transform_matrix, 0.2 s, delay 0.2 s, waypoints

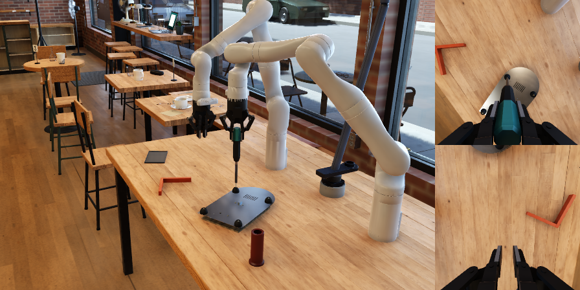R 400 -399 960, 0 0 -100, 100 0 0, 18. L 372 -137 1025, 0 0 -100, -88 47 0, 27. Camera 1146 1254 1576, -42 -84 -35, -90 44 0
right matrix: -0.004 1.000 -0.002 0.400 1.000 0.004 0.000 -0.399 0.000 -0.002 -1.000 0.960; gripper: 0.018
left matrix: -0.469 -0.883 0.000 0.372 -0.883 0.469 0.005 -0.137 -0.004 0.002 -1.000 1.025; gripper: 0.027

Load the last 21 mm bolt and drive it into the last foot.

right matrix: 0.000 1.000 -0.007 0.400 1.000 0.000 0.011 -0.399 0.011 -0.007 -1.000 0.960
left matrix: -0.471 -0.882 -0.007 0.373 -0.882 0.471 0.004 -0.138 -0.001 0.008 -1.000 1.023; gripper: 0.017
